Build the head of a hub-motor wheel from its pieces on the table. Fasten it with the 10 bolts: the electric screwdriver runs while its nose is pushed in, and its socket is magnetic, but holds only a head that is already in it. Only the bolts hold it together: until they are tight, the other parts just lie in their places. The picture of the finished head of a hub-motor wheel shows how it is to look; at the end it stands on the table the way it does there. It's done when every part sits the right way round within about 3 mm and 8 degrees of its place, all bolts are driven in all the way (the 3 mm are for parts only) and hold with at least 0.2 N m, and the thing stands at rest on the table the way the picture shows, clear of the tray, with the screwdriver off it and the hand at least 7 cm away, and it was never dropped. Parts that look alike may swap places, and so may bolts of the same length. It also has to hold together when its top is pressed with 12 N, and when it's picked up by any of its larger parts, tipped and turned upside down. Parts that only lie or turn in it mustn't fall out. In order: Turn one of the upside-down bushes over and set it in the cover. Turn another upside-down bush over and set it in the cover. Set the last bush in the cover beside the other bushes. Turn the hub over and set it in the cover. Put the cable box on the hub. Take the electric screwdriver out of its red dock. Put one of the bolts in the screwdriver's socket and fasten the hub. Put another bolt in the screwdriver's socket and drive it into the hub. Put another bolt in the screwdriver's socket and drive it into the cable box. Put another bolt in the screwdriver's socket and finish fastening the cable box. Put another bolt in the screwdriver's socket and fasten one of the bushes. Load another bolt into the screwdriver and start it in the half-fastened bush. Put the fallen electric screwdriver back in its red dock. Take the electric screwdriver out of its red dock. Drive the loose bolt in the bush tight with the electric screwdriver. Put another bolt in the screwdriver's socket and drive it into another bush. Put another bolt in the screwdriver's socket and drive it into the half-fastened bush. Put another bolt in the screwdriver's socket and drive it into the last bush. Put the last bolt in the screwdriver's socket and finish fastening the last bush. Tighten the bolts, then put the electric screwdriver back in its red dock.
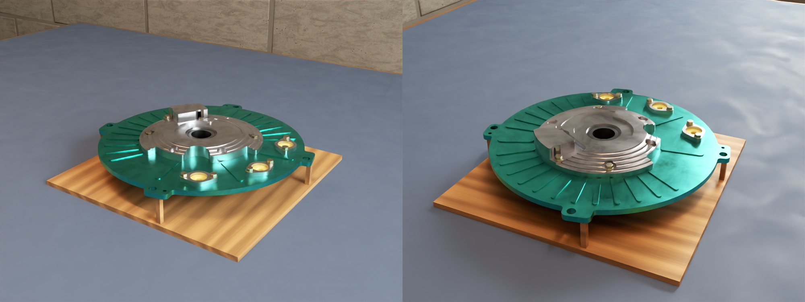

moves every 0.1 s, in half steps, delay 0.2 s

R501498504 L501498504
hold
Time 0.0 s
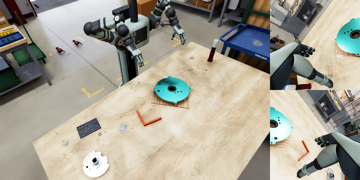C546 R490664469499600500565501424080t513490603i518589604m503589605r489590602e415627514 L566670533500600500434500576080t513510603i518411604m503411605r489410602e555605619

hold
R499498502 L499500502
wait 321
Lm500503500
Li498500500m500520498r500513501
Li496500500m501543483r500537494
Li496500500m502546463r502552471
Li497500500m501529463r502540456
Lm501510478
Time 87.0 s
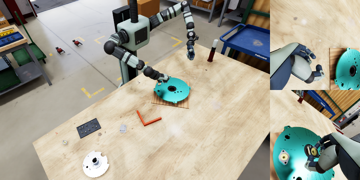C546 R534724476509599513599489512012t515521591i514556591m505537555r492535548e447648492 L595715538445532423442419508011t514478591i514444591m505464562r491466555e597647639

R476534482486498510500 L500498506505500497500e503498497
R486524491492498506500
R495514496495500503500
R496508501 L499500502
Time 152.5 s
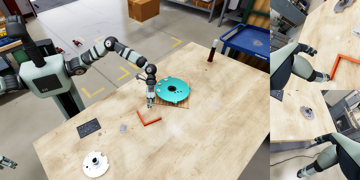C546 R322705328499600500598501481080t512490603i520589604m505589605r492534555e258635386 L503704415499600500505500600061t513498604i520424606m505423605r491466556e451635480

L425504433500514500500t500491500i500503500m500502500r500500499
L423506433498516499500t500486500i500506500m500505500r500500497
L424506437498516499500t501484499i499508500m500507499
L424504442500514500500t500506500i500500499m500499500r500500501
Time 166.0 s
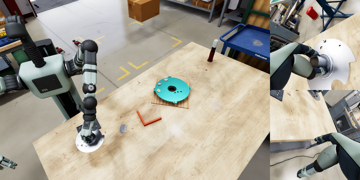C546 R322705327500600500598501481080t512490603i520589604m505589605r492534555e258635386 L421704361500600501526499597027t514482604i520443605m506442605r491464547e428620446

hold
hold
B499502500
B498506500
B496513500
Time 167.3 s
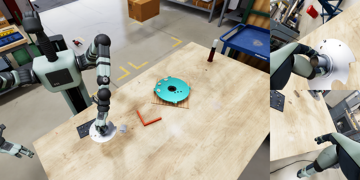C546 R343705344500600500598500481080t512490603i520589604m505589605r492534555e282635406 L442704377500600501526499597027t514482604i520443605m506442605r491464547e451620466

B478562500
B477564500
B477566500
B477567500
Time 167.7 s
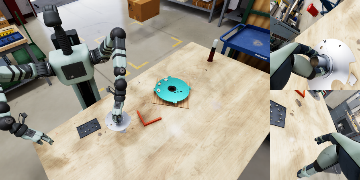C546 R362705359500600500598500481080t512490603i520589604m505589605r492534555e298635419 L461704393500600501526499597027t514482604i520443605m506442605r491464547e468620479

B477567500
B477566500
B478564500
B478562500
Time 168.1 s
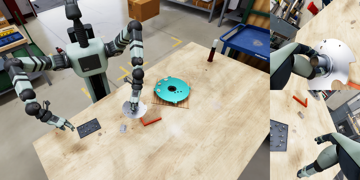C546 R386705379500600500598501481080t512490603i520589604m505589605r492534555e322635438 L486704412500600501526499597027t514482604i520443605m506442605r491464547e492620498

B479559500
B481556500
B483551500
L498494499500498500500 B484546500
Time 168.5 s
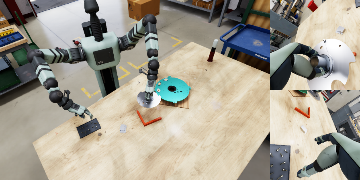C546 R409705398499600500598501481080t512490603i520589604m505589605r492534555e345635457 L509704431500600501526499597027t514482604i520443605m506442605r491464547e515620517

L496494501t500479494 B485541500
B488535500
Lt501479494 B490529500
B492522500
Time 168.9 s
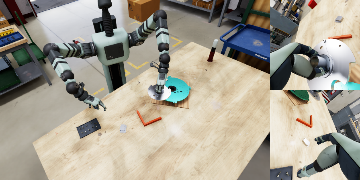C546 R426705411499600500598501481080t512490603i520589604m505589605r492534555e362635470 L526704445500600501525499597027t514482604i520443605m506442605r491464547e532620530

B495515500
B498507500
B499502502
B500500510
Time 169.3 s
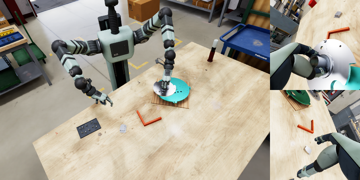C546 R435705419499600500598501481080t512490603i520589604m505589605r492534555e371635477 L535704452500600501525499597027t513482604i520443605m506442605r491464547e540620537

B500500522
B500500535
B500500545
Lt502479494 B500500554
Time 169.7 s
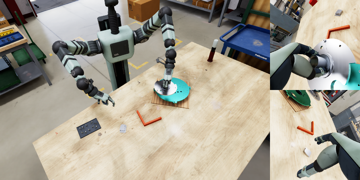C546 R439705418500600500599500484080t512490603i520589604m505589605r492534555e374635475 L537704454500600501522499598027t513482604i520443605m506442605r491464547e542620541

B500500562
B500500568
B500500573
B500500576
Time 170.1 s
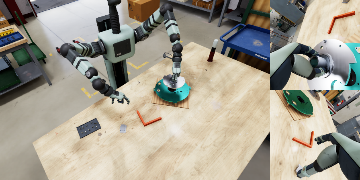C546 R464705419500600500600500500080t512490603i520589604m505589605r492534555e390635465 L555704471500600501506499600027t513482604i520443605m506442605r491464547e545620557

B500500577
B500500576
B500500572
B500500568
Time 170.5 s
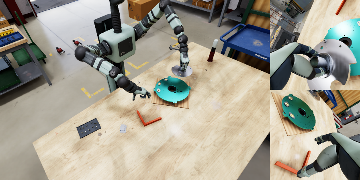C546 R498705428499600500597501523080t512490603i520589604m505589605r492534555e415635455 L574704499499600501483499598027t513482604i520443605m506442605r491464547e545620580

B500500561
B500500553
B500500543
B500500533
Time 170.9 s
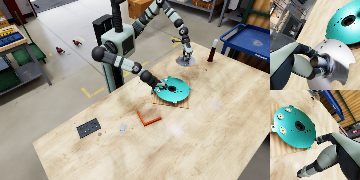C546 R526705442499600500590501543080t512490603i520589604m505589605r492534555e439635452 L586704528499600501462499593027t513482604i520443605m506442605r491464547e540620601

B500500522
Lt503479494 B500500510
hold
hold
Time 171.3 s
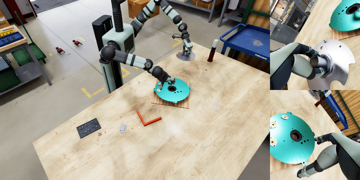C546 R538705452499600500585501552080t512490603i520589604m505589605r492534555e452635452 L589704543499600500453499588027t513482604i520443605m506442605r491464547e536620611

Lt501479494
hold
hold
hold
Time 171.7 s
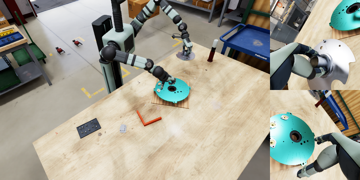C546 R539705452500600500585501552080t512490603i520589604m505589605r492534555e452635452 L589704544499600501452499588027t514482604i520443605m506442605r491464547e536620611

hold
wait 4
Rt500504501i500499500m500499500
Rt500507501i500496501m500495500 L496492501500498500500
R495494503501500498500t500506501i500494501m500494500 L494492498502496501500
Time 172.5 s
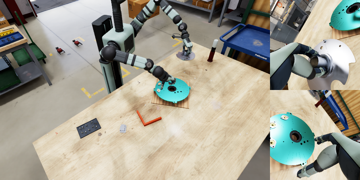C546 R539705452500600500585501552080t512490603i520589604m505589605r492534555e452635452 L589704544499600501452499588027t514482604i520443605m506442605r491464547e536620611

R492492504504500495500i500495501m500494500 L494490494506494502500
R489490507507500492500m500497500 L490486492509490505500
R487490508509498490500 L485484489510484508500
R486490510512498489500i500499500 L482482486514478509500
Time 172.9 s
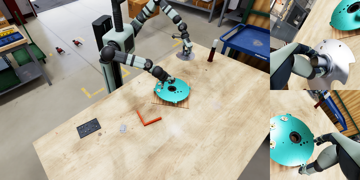C546 R538704452502600502585497552074t512496604i520583605m505583605r492534555e450635451 L589703543498600504449496586027t514482604i520443605m506442605r491464547e535619609

R486490510513498487500 L480484483515476511500
R484492510514500488500 L479486481515476513500
R486492512514500488500 L478488482517476514500
R487492513513498487500 L480488485517476514500
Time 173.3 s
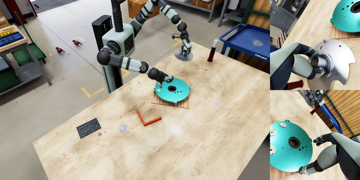C546 R536702454510599511584486553073t512496604i520582606m505582605r492534555e444638448 L584701540488598513437483576027t514482604i520443605m506442605r491464547e532617601

R487492513513498487500 L480488485514478515500
R487494513514498488500 L477490486512478514500
R487496513515498486500 L478492489512476514500
R487498515513500485500 L481490487511476516500
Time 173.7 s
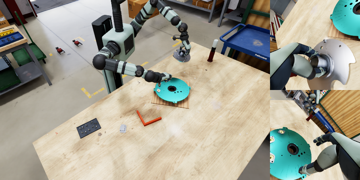C546 R534701457519596521581472551073t512496604i520582606m505582605r492534555e437643445 L580699536474594520428467561027t514482604i520443605m506442605r491464547e529617591

R487498515513500487500 L482490486511476518500
R487496515514498488500 L479490487511476518500
R486496517514498488500 L481490487509478518500m499511496
R487498515514498488500 L483490488509478518500
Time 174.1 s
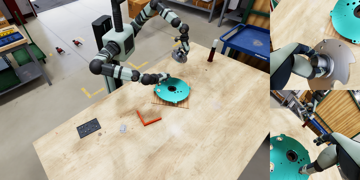C546 R531700460530590533577457548073t512496604i520582606m505582605r492534555e430651442 L574698532456587522423451541027t514482604i520443605m506442605r491464547e528619582

R487496515513498485500 L483490488508476520500
R487498515513500485500 L482492486506476519500
R487498515514500488500 L479494487506476521500
R487496515514498488500 L477492488506476521500
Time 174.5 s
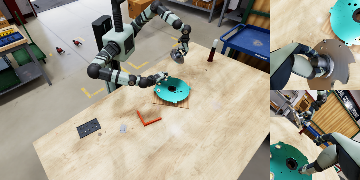C546 R530700463537583541572446544073t512496604i520582606m505582605r492534555e427656441 L570697528442580519425440526027t514482604i520443605m505442605r491464547e529622578

R489496515514498488500 L478492489504476520500i498512497
R488496517514498488500 L478492489502478520500
R488496517515498486500 L478494489501478521500
R486498517515498486500 L480494489501476521500i498513496
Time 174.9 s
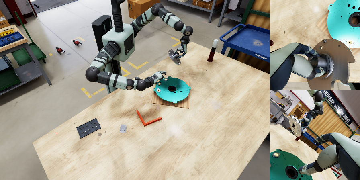C546 R528699466544574550566435538073t512496604i520582606m505582605r492534555e423662441 L565696524428569509432428510027t514481604i520442606m505442605r491464547e531626574

R486498517514498488500 L480496489500476521500
R488496517513498487500 L480494489500476521500
R490498518513500487500 L480494489499476523500
R490500518514500488500 L479494487497476522500
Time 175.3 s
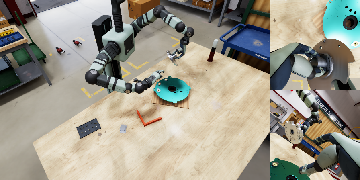C546 R525699469550564559559425531073t512496604i520582606m505582605r492534555e421666440 L560695521418557496443418498026t514481604i520442606m505442605r491464547e534630574

R490498518514498488500 L477496488495476522500
R489498520514498488500 L476494490496476520500
R489498520514498488500 L478494491496476520500
R489498520515498486500 L478494491493476521500
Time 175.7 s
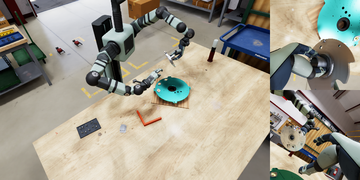C546 R524698473555552566551417523073t512496604i520582606m505582605r492534555e421670440 L556694517412543479458410491026t514481604i520442605m505442605r491464547e539633578

R491500520515498486500 L476494490491476520500t500481494
R493502521514498488500 L477494488491476520500
R493502521514500490500 L477494488491478520500t501481495
R494500523514500488500 L475494488490478518500m500512495
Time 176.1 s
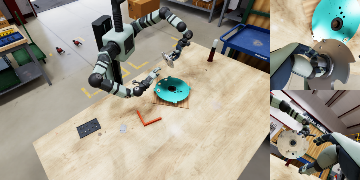C546 R522698477558538571543410513073t512496604i520582606m505582605r492534555e425673439 L551693513413528460474404489026t513481604i520442605m505441605r491464547e546638586

R496500526514498488500 L472494489488476517500
R497502528514498488500 L472496489488476517500
R501502530514498488500 L474496489486476517500m500512496
R505502529514498490500 L473494487486476518500
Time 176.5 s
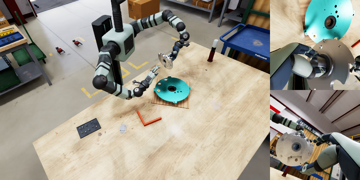C546 R521698481561525575535406503073t512496604i520582606m505582605r492534555e430676439 L546692509418513444489401493026t513481604i520442605m505441605r491464547e553647596

R507502530511500491500 L473492487486476517500
R507502530509500492500e526526504 L473492485485478514500
R507500523 L477492486486480512500
R503500516501500498500e510516503 L480492489488484511500e503542516
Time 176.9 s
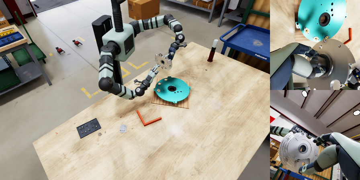C546 R523699488562512578527404493073t512496604i520582606m505582605r492534555e439683439 L540691504431496428503400503026t513481604i520442605m505441605r491464547e558663608

R501500509501500498500 L484494493491490508500
L489494496494494504500
L492492498495496503500
hold
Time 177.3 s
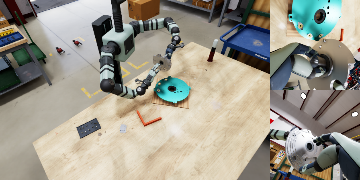C546 R524699490562510578526404492073t512496604i520582606m505582605r492534555e440685440 L537690502438487422508401510026t513481604i520442605m505441605r491464547e558669611

hold
hold
hold
hold
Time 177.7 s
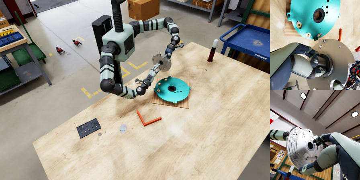C546 R524699490562510578526404493073t512496604i520582606m505582605r492534555e440685440 L537690502439486422508401511026t513481604i520442605m505441605r491464547e558669611

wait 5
Lt502481495i497513496
hold
hold
hold
hold
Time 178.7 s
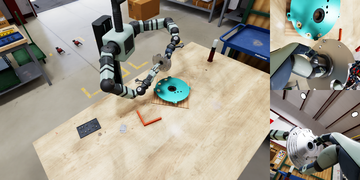C546 R524699490562510578526404493073t512496604i520582606m505582605r492534555e440685440 L537690502439486422508401511026t513481604i519442605m505441605r491464547e558669611

hold
R499498504500502500500
R500498506497506501500
R501500511496512501500
R503502516491522501500
R506500519489526501500
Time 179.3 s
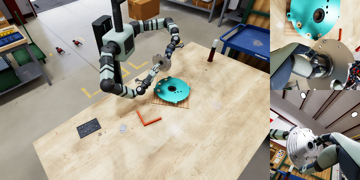C546 R524699490563511577526404493073t512496604i520582606m505582605r492534555e439685439 L537690502439486422508401511027t513481604i519442605m505441605r491464547e558669611

R508500520491524501500
R509502518493518502500
R506500515496510501500
R503498509
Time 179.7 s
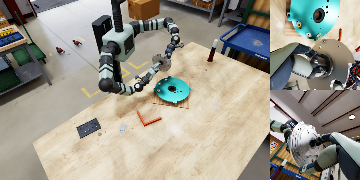C546 R526700493575516564526404494073t512496604i520582606m505582605r492534555e438683439 L537690502439486422508401511027t513481604i519442605m505441605r491464547e558669611

R502498507
R502498507
R499498508
R498498508503494499500
